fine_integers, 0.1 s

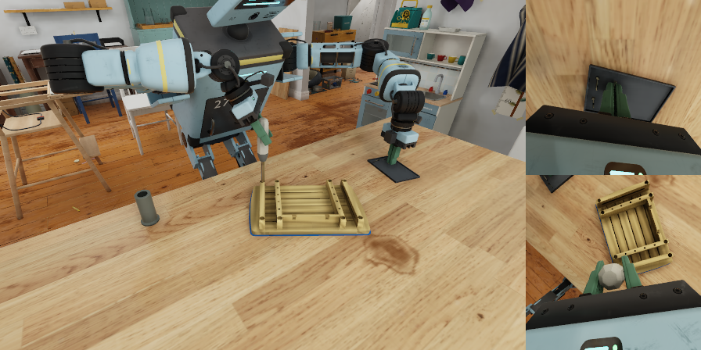R 462 -108 187, 32 39 -86, 78 -63 0, 30. L 573 345 17, 0 0 -100, 97 -25 0, 2. Base. Camera 1020 -489 506, -70 46 -55, 56 83 -1
46219,-10775,18655,-25561,-12222,-6912,3013,57315,34528,1657,-24833,-19223,-4,188,0,0,0

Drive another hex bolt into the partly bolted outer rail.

47878,-8531,20815,-25505,-12191,-7002,5,57337,34356,3473,-24937,-19046,-345,5,-6,2,2
